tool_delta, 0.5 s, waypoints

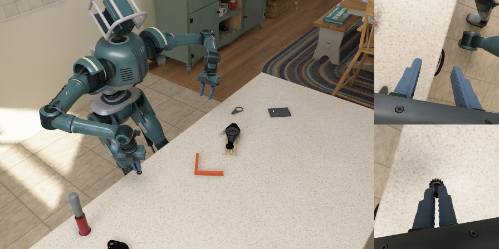R -259 1096 1134, 11 99 11, 99 -11 -7, 7. L 59 1050 1618, -19 96 -18, -80 -4 59, 44. Base. Camera 1199, -2 61 79, 100 4 0

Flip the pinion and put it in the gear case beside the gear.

R581583471461542480493 L565465484492549485496 B500500500
